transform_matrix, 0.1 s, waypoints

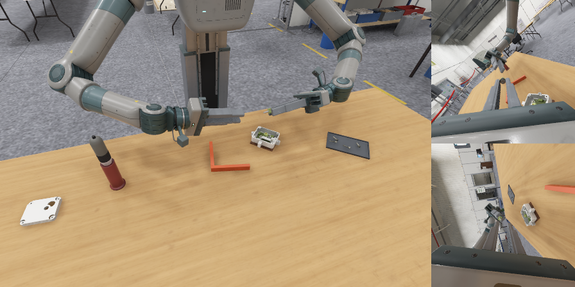R 475 -64 167, 0 98 -18, -31 -17 -93, 22. L 474 66 157, 1 -99 -13, -84 6 -54, 16. Base. Camera 994 -313 589, -69 23 -69, 32 95 0
right matrix: 0.949 -0.314 0.002 0.475 -0.059 -0.174 0.983 -0.064 -0.308 -0.933 -0.183 0.167; gripper: 0.022
left matrix: -0.543 -0.840 0.009 0.474 -0.115 0.063 -0.991 0.066 0.832 -0.539 -0.131 0.157; gripper: 0.016
base: 0.000 0.000 0.000

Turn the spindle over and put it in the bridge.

right matrix: 0.977 -0.214 -0.001 0.480 -0.122 -0.562 0.818 -0.095 -0.176 -0.799 -0.575 0.152
left matrix: -0.666 -0.745 0.033 0.470 -0.404 0.322 -0.856 0.076 0.627 -0.583 -0.516 0.137; gripper: 0.000
base: -0.001 0.000 0.000
